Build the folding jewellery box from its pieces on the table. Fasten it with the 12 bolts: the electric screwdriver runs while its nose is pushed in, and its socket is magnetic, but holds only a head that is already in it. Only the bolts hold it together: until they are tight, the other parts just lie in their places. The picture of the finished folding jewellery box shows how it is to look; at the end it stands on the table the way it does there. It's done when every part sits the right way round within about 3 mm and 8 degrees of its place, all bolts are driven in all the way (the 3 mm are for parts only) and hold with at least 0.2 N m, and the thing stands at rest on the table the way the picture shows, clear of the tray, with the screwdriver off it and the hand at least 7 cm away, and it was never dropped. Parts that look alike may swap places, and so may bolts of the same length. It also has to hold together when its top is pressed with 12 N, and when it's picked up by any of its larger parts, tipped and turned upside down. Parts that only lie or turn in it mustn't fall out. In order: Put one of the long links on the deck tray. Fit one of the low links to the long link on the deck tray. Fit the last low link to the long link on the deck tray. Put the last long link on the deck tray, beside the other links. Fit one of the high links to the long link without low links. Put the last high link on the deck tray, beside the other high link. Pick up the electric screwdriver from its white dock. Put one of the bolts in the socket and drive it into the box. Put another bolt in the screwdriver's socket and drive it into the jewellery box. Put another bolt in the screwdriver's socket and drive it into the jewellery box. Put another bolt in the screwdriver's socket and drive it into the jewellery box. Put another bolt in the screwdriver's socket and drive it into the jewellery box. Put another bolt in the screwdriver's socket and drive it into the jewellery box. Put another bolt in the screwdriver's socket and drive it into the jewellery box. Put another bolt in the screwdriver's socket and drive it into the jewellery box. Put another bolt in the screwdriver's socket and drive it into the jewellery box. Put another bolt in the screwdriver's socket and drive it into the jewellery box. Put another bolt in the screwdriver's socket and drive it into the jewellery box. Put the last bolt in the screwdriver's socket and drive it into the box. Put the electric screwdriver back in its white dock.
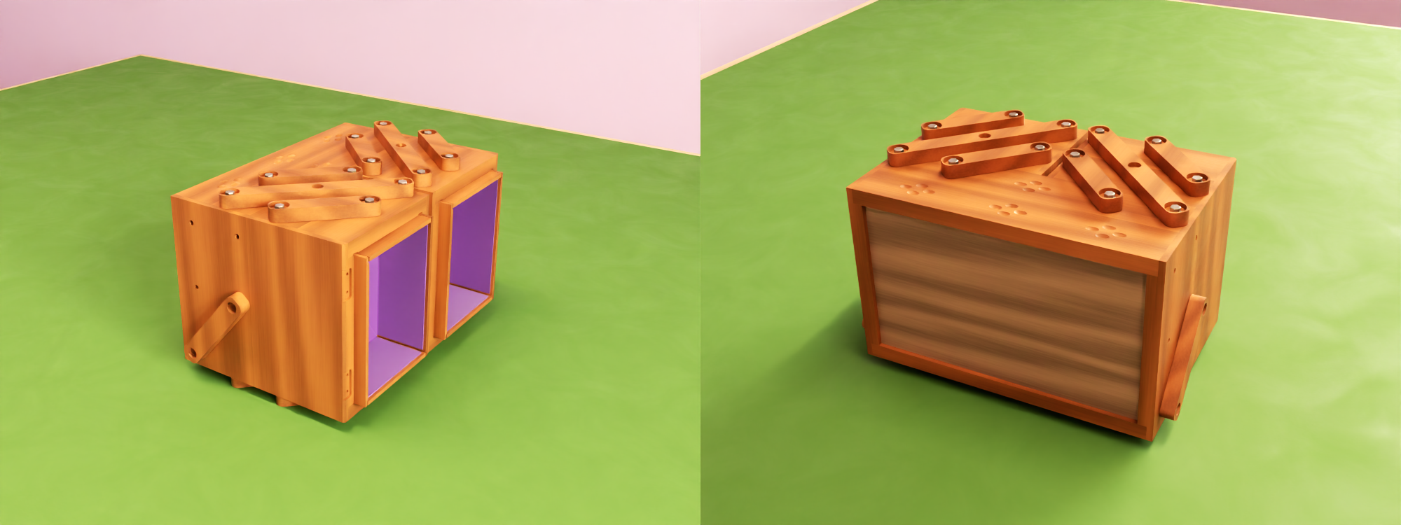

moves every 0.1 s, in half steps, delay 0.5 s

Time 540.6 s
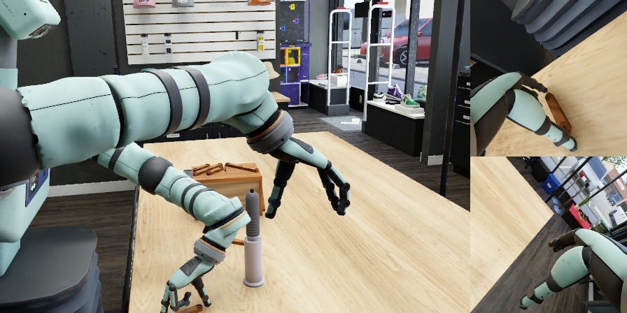C516 R522563401500600500599500516081t513490603i518589604m503589605e445521345 L471633446501600499585500552058t513509604i513413604m505463562e449584514

L498498502500500500500t500498501i500504501
Lt500496501m500500498
L498496502t500494501i500505501m500500497
Li500505500
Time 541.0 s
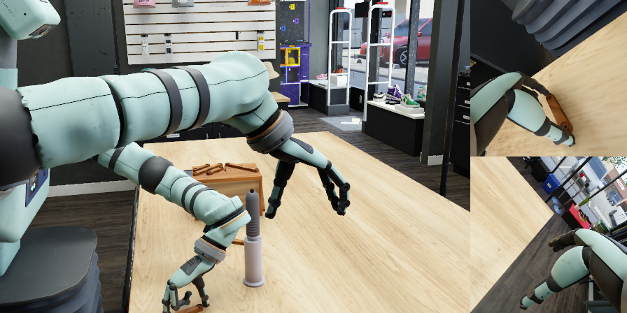C516 R522563401500600500599500516081t513490603i518589604m503589605e445521345 L471633446501600499585500552047t513503605i513423605m505463562e449584514

Lm500500497
hold
hold
hold
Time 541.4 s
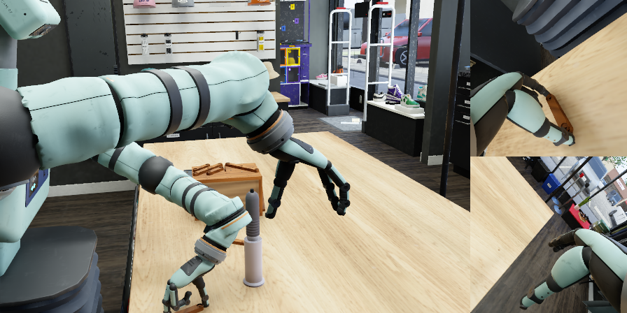C516 R522563401500600500599500516081t513490603i518589604m503589605e445521345 L471633447500600499585500552047t513504605i513424606m505463562e449584514

hold
hold
hold
hold
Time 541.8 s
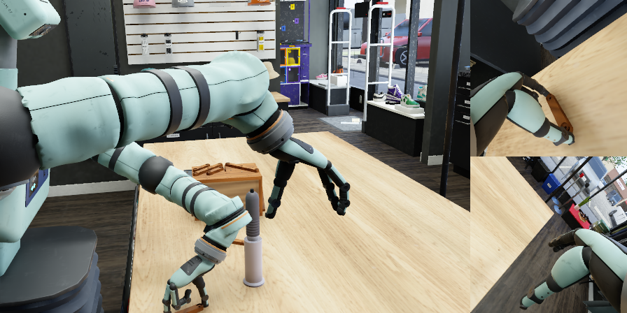C516 R522563401500600500599500516081t513490603i518589604m503589605e445521345 L471633447500600499585500552046t513503605i513424605m505463558e449584514

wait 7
Lt499495500
hold
hold
Lt500495501
Lt501495501
hold
hold
hold
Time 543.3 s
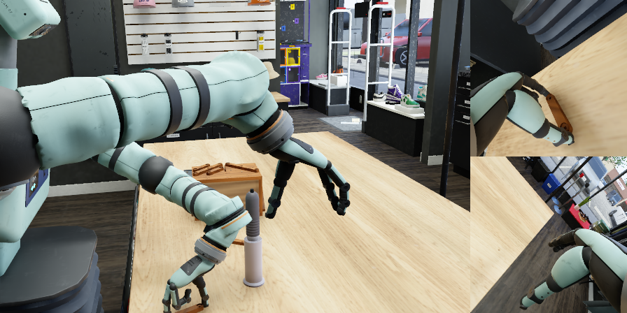C516 R522563401500600500599500516081t513490603i518589604m503589605e445521345 L471633447500600499585500552046t512503604i513424605m505463558e449584514

hold
hold
hold
hold
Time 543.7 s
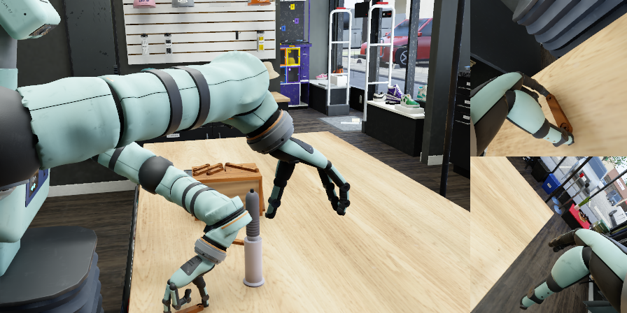C516 R522563401500600500599500516081t513490603i518589604m503589605e445521345 L471633447500600499585500552046t513503604i513424605m505463558e449584514

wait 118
L498486502
L498470502
L497448504500502500500
L498426508500504500500
L498414510500506500500
L498410510500506500500
L498410512500504500500
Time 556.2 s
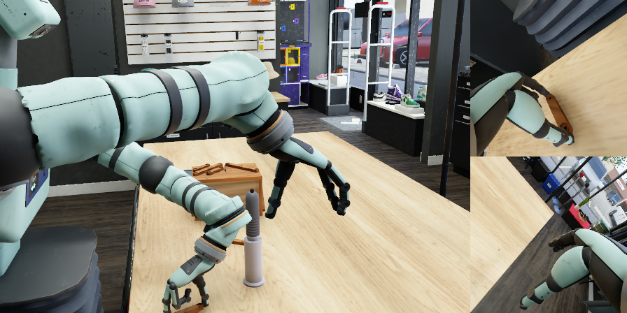C516 R522563401500600500599500516081t513490603i518589604m503589605e445521345 L471631447500600500585500552046t513503604i513424605m505463558e450583515

L495410513500506502500
L497414524500506502500
L500422541500506500500
L502440560500506498500
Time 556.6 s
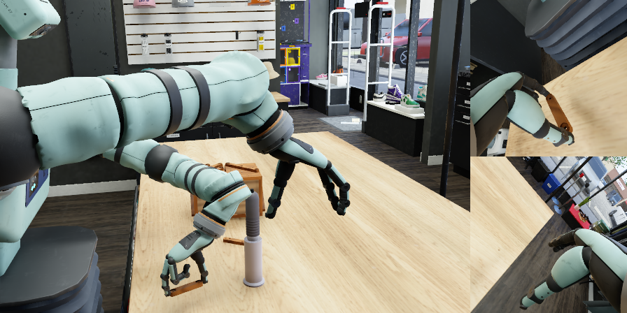C516 R522563401500600500599500516081t513490603i518589604m503589605e445521345 L471615448501600499587500550046t513503604i513424605m505463558e455573519

L505460577500504498500
L507478585500504498500e493492564
L508492588500504498500
L508500589501504496500
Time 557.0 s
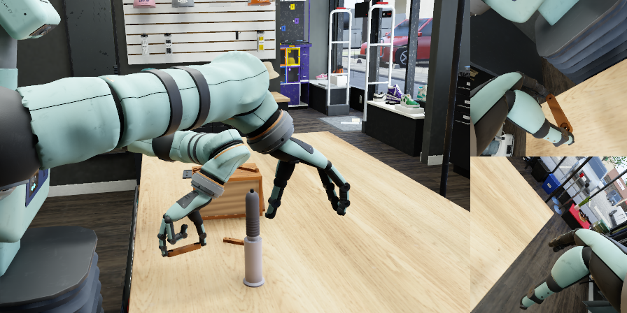C516 R522563400500600500599500516081t513490603i518589604m503589605e445521345 L471596452501600499589500546046t513503604i513424605m505463558e459562524

L507502593501504494500
L507500593501504494500
L505502593502504492500
L504516587501504494500
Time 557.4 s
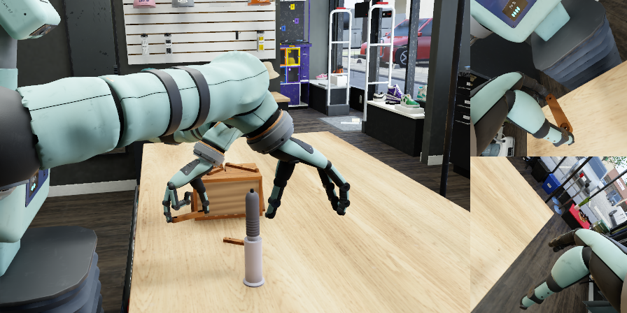C516 R522563401500600500599500516081t513490603i518589604m503589605e445521345 L473589469504600499590497543046t513503604i513424605m505463558e457559539

L506536579503504496500
L506558560502506500500
L502576539501508504500e481552504
L499584524503508507500
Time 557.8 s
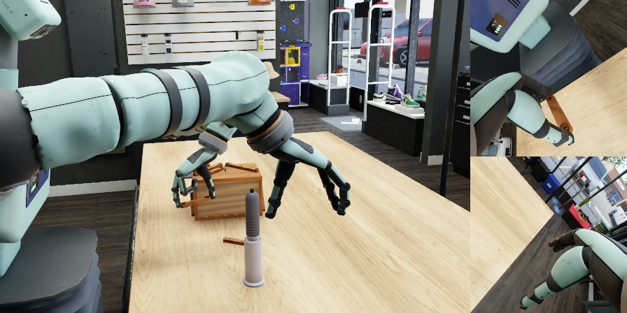C516 R522563401500600500599500516081t513490603i518589604m503589605e445521345 L475589486508600499591494541046t513503604i513424605m505463558e453558551

L497586516503506507500
L498584510501506506500
L498580508501508506500
L497570505501506506500
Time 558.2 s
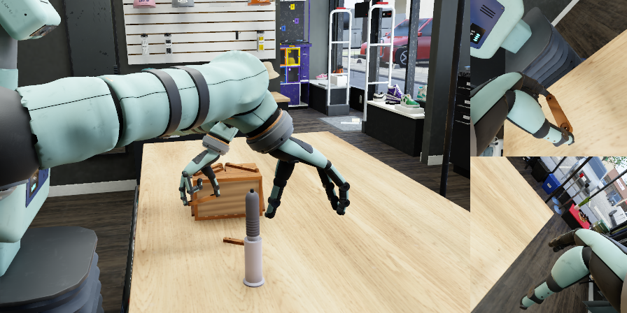C516 R522563401500600500599500516081t513490603i518589604m503589605e445521345 L476597503510599499592491538046t513503604i513424605m505463558e446562561

L497556505501504504500e493540476
L497540504
L498526502500502500500
L500514502
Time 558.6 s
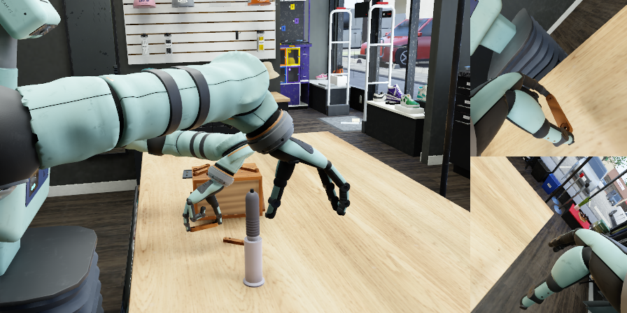C516 R522563401500600500599500516081t513490603i518589604m503589605e445521345 L477619507503600499595497532046t513503604i513424605m505463558e443576557

L500508502
Lt500498500i500502500
Lt500501500i500499500
L498498502
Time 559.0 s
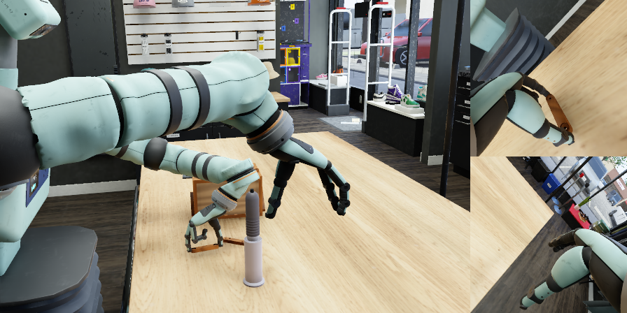C516 R522563401500600500599500516081t513490603i518589604m503589605e445521345 L476631507500600499596500529046t513503604i513424605m505463558e442583554

Lt500502500i500498500
Lt500502500i500498500
Lt500503500i500497500
Lt500505499i500492499m500500502
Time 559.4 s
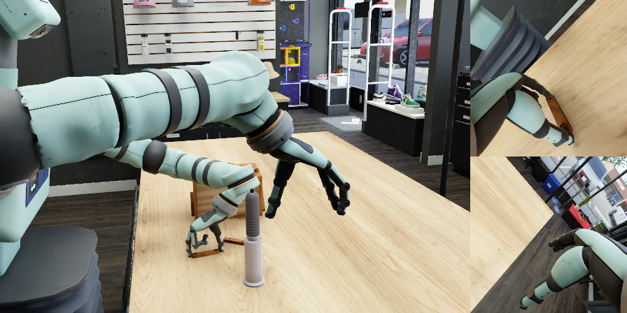C516 R522563401500600500599500516081t513490603i518589604m503589605e445521345 L477633508500600499596500529047t513503604i513424605m505463558e441583553

Lt500502500m500500503
Lm500500504
Li500498500
hold
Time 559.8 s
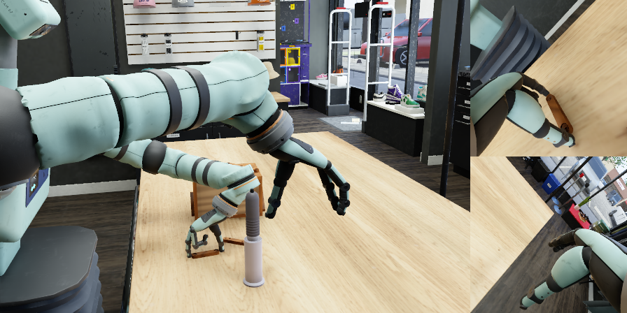C516 R522563401500600500599500516081t513490603i518589604m503589605e445521345 L477633508500600499596500529050t513505604i513422605m505463558e441583553

Lm500500501
hold
hold
hold
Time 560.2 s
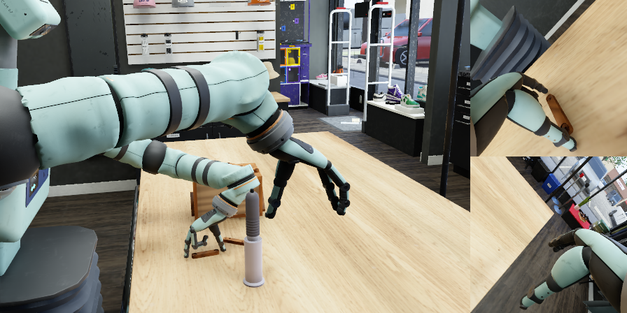C516 R522563401500600500599500516081t513490603i518589604m503589605e445521345 L477633508500600499596500529057t512508604i513414604m505463561e441583553

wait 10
L498488500
L498472500500498500500
L498468502500490500500
L496478501500478500500
L496490501500468500500
L498496502500464500500
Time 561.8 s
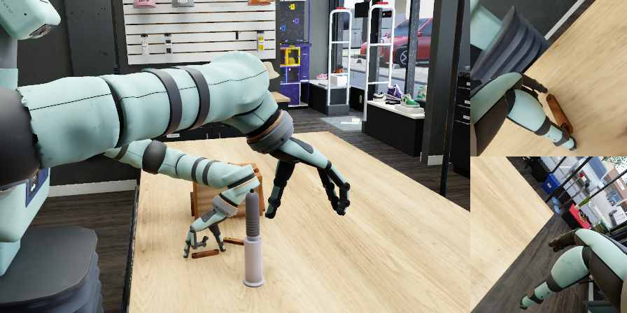C516 R522563401500600500599500516081t513490603i518589604m503589605e445521345 L476633508500600499596500529057t512508604i513414605m505463562e442583553

L497498504498462500500
L497498504498462500500
L498496502500464500500
L498496502500464500500e477518512
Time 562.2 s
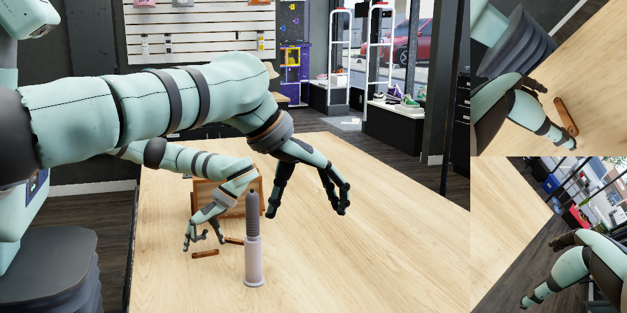C516 R522563401500600500599500516081t513490603i518589604m503589605e445521345 L476628507500600499592500540057t512508604i513414605m505463562e440581557

L498498502500464500500
L498498502500464500500
L498496502500464500500
L497496504500464500500
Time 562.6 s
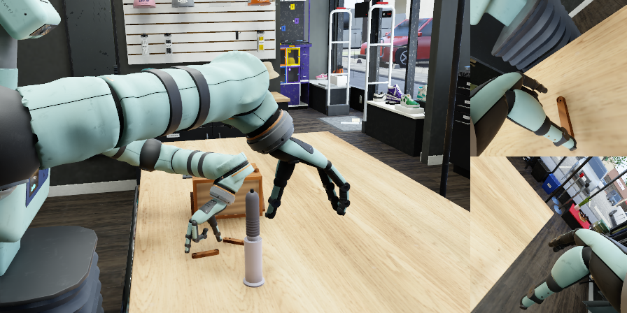C516 R522563401500600500599500516081t513490603i518589604m503589605e445521345 L476628508500600499576500564057t512508604i513414605m505463562e436584561

L498498502498464500500i500499500
L498498502498462500500
L498496502500462500500t500501500
L498496502500464498500
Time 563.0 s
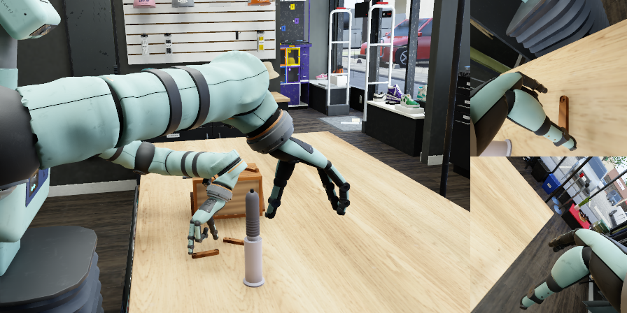C516 R522563401500600500599500516081t513490603i518589604m503589605e445521345 L476627508500600500556500583057t512508604i513414605m505463562e430587564

L498498502500464498500
L498498500500464500500e474516505
L498496500498464500500
L496496501498464500500
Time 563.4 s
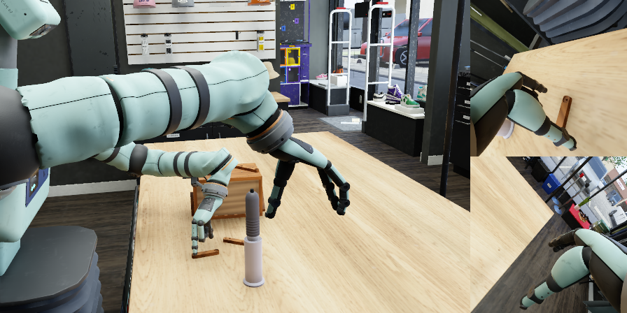C516 R522563401500600500599500516081t513490603i518589604m503589605e445521345 L476627508500600500529500596057t512508604i513413604m505463562e424590568

L496496501500464500500
L498496502500464500500
L498498502500464500500i500499500
L498498502500464500500
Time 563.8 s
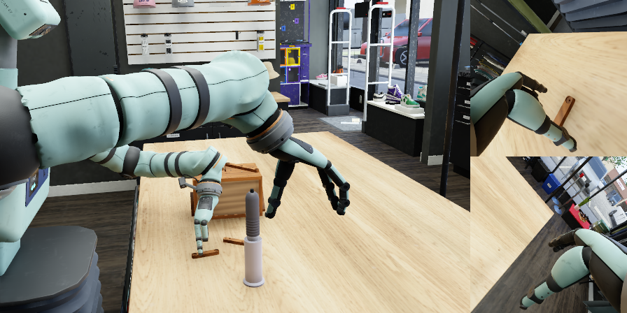C516 R522563401500600500599500516081t513490603i518589604m503589605e445521345 L477627508501600500502500600058t512509604i513413604m505463562e418593570

L498496502500464498500t500501500e478516497
L496496501500462498500
L496496499500462500500
L498496500500464500500
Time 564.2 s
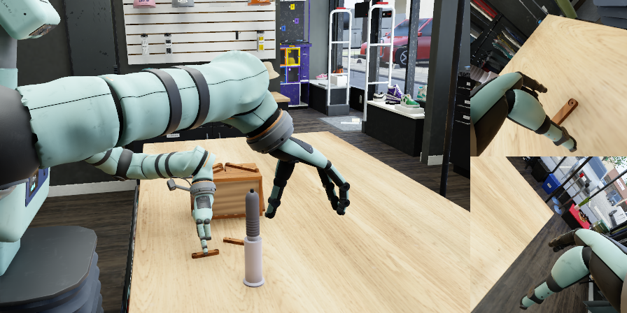C516 R522563401500600500599500516081t513490603i518589604m503589605e445521345 L476627508500600500474500596058t512509604i513413604m505463562e413594572

L498498502500464500500
L498498502500464500500
L498498502500464498500
L498496500500464498500e489522483
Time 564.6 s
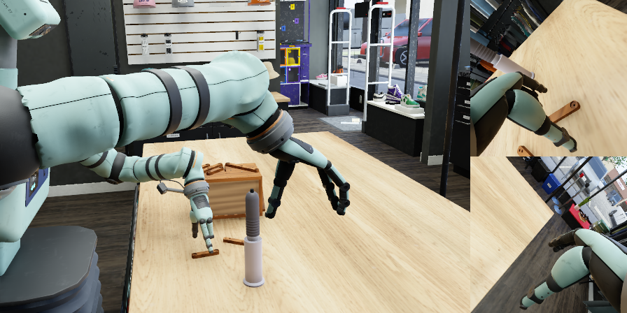C516 R522563401500600500599500516081t513490603i518589604m503589605e445521345 L476627508501600501447500585059t512510603i513413604m505463562e408597572

L498496500500464500500
L498496502500464500500
L498496502500464500500
L496498501500462500500
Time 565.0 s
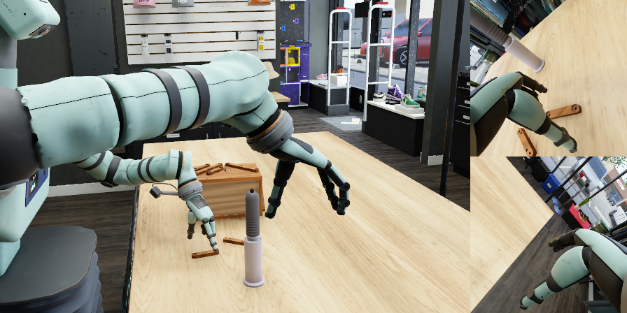C516 R522563401500600500599500516081t513490603i518589604m503589605e445521345 L476627509500600500426500567059t512510603i513413604m505463562e405600571

L496498499500462498500
L498498500502464498500
L498496500502464500500
L498496502500464500500
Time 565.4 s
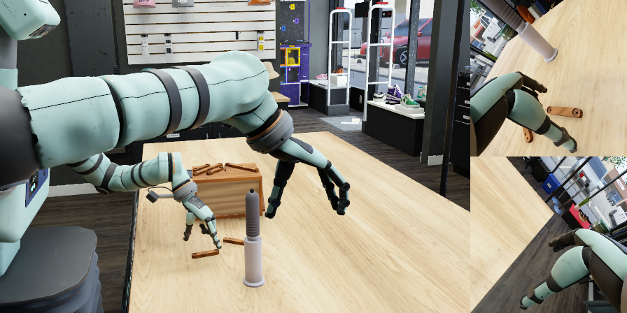C516 R522563401500600500599500516081t513490603i518589604m503589605e445521345 L476627509500600500410500544059t512510603i513413604m505463562e403604567

L498498502500464500500
L498498502502464500500
L498498500502472500500
L498498500500486500500
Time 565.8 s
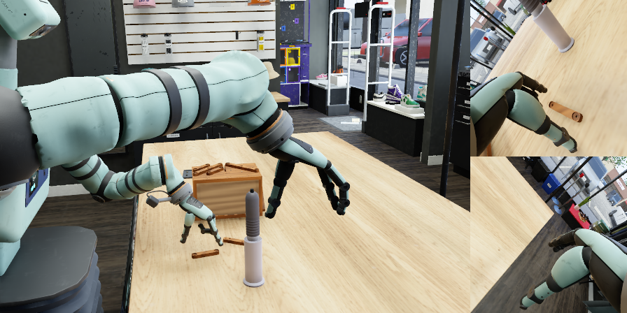C516 R522563401500600499599500516081t513490603i518589604m503589605e445521345 L476627509501600501401500516059t512510603i513413604m505463562e403609561

hold
hold
hold
hold
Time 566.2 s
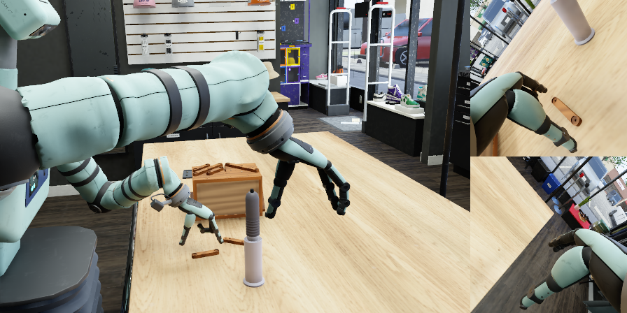C516 R522563401500600499599500516081t513490603i518589604m503589605e445521345 L476626509500600501401500489059t512510603i513413604m505463562e402614552

hold
L498498502500496500500
L498498502500486500500
L498498502500480500500
L498498502500482498500
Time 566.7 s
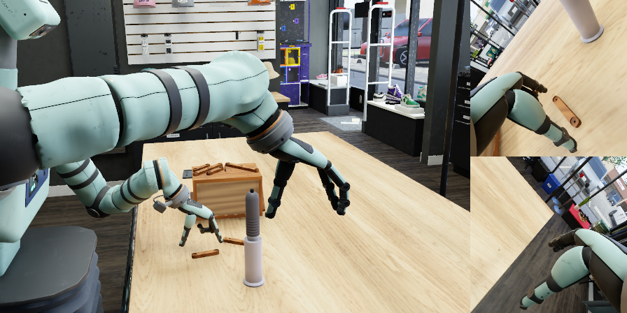C516 R522563401500600500599500516081t513490603i518589604m503589605e445521345 L476627509500600501401500485059t512510603i513413604m505463562e402614551

L498498502500488498500
L498498502500494500500
hold
hold
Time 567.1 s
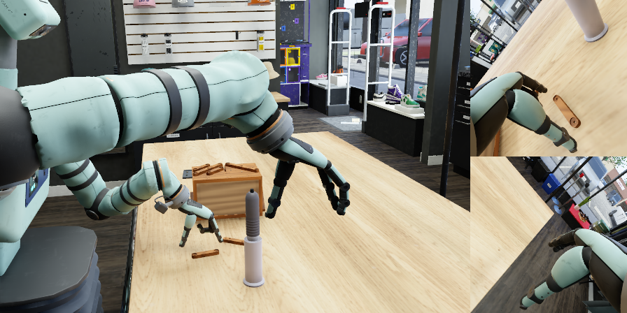C516 R522563401500600499599500516081t513490603i518589604m503589605e445521345 L476627509500600501403500477059t512510603i513413604m505463562e402616547

hold
hold
hold
hold
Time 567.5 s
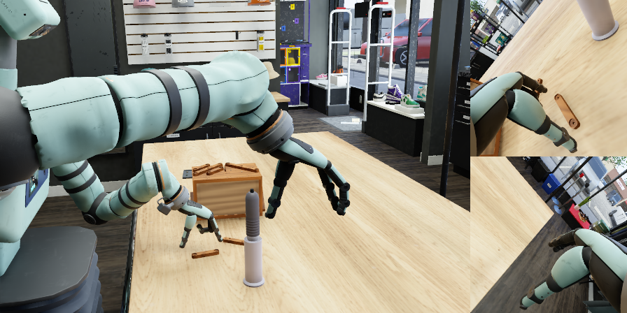C516 R522563401500600500599500516081t513490603i518589604m503589605e445521345 L476627509500600501404500471059t512510603i513413604m505463562e402617545

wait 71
L500500500t500499500i500499500
L507506497
L511512496502498500500
L506518499
L502518500500500498500
L498512502
L496508501i500501500
L498506502
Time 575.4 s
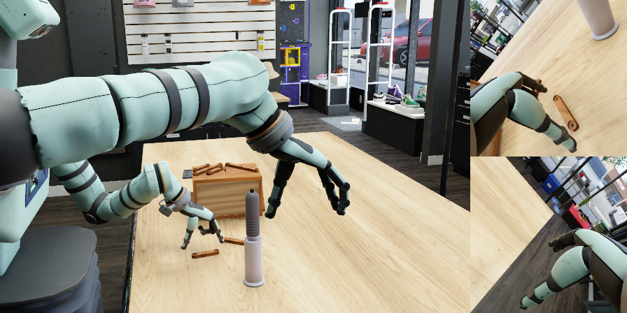C516 R522563401500600500599500516081t513490603i518589604m503589605e445521345 L477629509500600501404500471059t512509603i513412604m505463562e403616545

L500504500
hold
hold
hold
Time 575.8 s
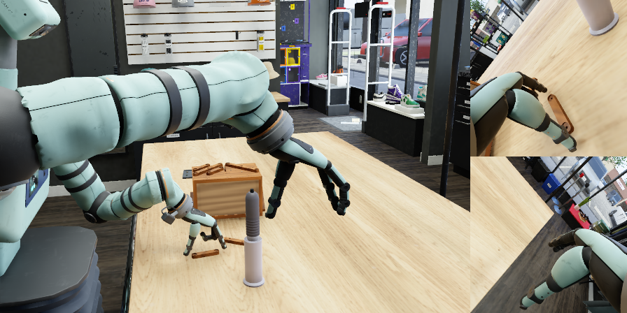C516 R522563401500600500599500516081t513490603i518589604m503589605e445521345 L478632509500600502404501470058t513509603i513412604m505463562e402616547

hold
hold
hold
hold
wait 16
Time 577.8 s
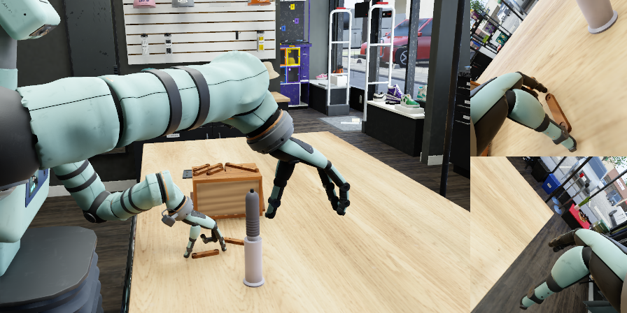C516 R522563401500600500599500516081t513490603i518589604m503589605e445521345 L478633509500600502404501471058t513509603i513413604m505463562e402616547

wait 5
Lt500495501i500509501
hold
Li500508501
Lt500496500i500506500
Lt500498500i500505500
Lt500501500i500501500
Lt500498501i500503500m500500498
Lm500500497
Lt500494501i500505501
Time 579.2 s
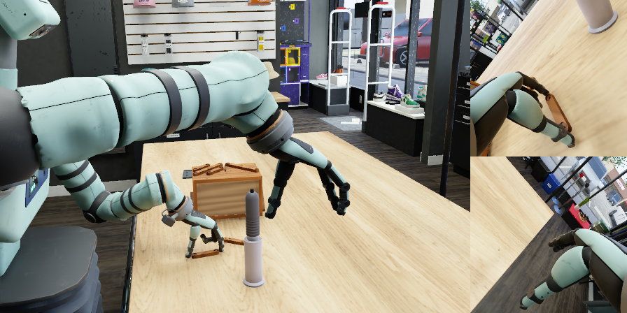C516 R522563401500600500599500516081t513490603i518589604m503589605e445521345 L478633509500600502404501471049t513504605i513422605m505463562e402616547

Lm500500497
Li500504500
Lt500496500
hold
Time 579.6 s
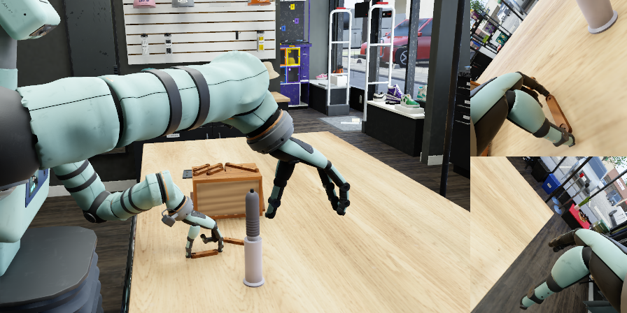C516 R522563401500600500599500516081t513490603i518589604m503589605e445521345 L478633509500600502404501471048t512504605i513424605m505463562e402616547

hold
hold
hold
hold
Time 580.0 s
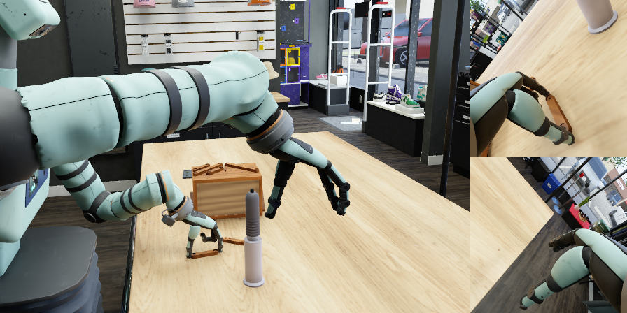C516 R522563401500600500599500516081t513490603i518589604m503589605e445521345 L478633509500600502404501471046t513503605i513424605m505463558e402616547

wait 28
L498494502
L499480504500502500500
L500462510500506500500
L503446523500516500500
L509434537500524500500e523476537
L511426543500528500500
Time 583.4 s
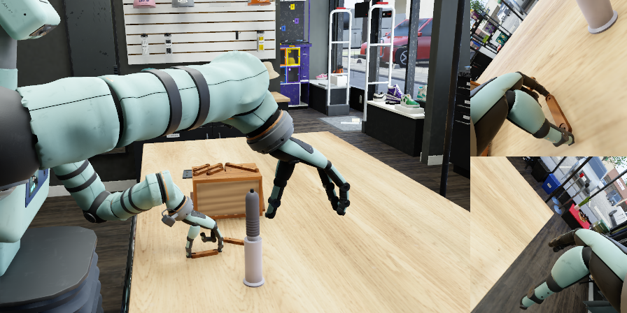C516 R522563401500600500599500516081t513490603i518589604m503589605e445521345 L478633509500600502404501471046t513503604i513425605m505463558e402616547

L513426548500530500500
L513428554500530500500
L514432560500530500500
L515438564500530500500
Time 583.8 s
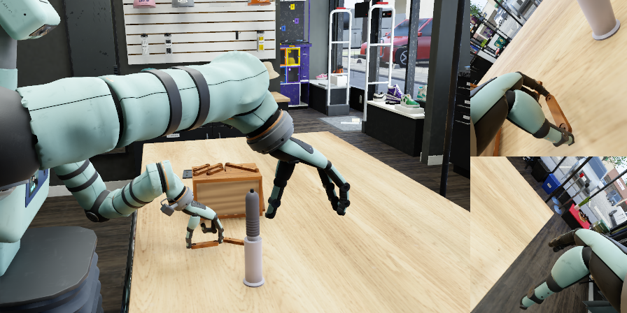C516 R522563400500600500599500516081t513490603i518589604m503589605e445521345 L479624512500600502402501479046t513503604i513425605m505463558e405614550

L517444567500530502500
L520450572500530502500
L521456576498528500500e506466530
L520460580498528500500
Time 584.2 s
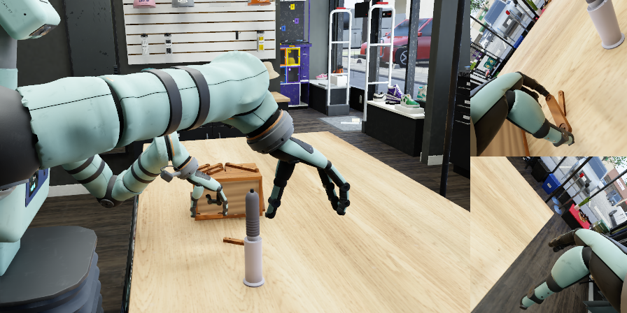C516 R522563401500600500599500516081t513490603i518589604m503589605e445521345 L482609523501600502400501502046t513503604i513425605m505463558e410605562

L520466582500530500500e512470519
L524472583502530498500
L526482583502528498500
L524496583502526500500e524478503
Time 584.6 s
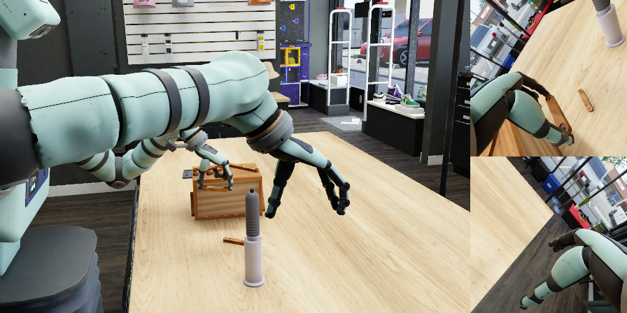C516 R522563401500600500599500516081t513490603i518589604m503589605e445521345 L486598536500600502403500523046t513503604i513425605m505463558e411597570

L521508578502524500500
L519518567500520498500
L515522554500514498500
L509518537502510500500
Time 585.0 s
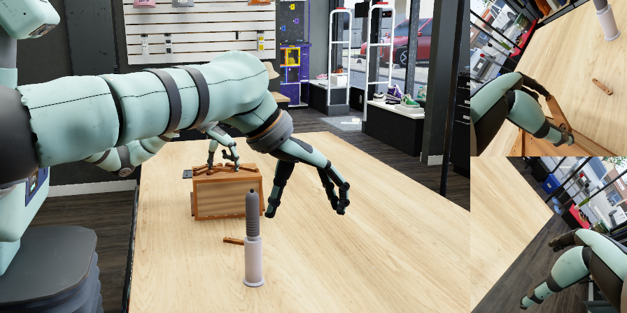C516 R522563401500600499599500516081t513490603i518589604m503589605e445521345 L492591557501600501412500547046t513503604i513425605m505463558e414589576

L504512521504506501500
L500504510
hold
hold
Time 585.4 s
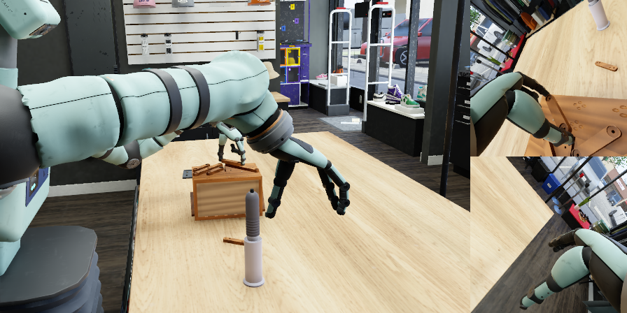C516 R522563401500600499599500516081t513490603i518589604m503589605e445521345 L497594573501600500421501561046t512503604i513425605m505463558e419585575

hold
hold
hold
hold
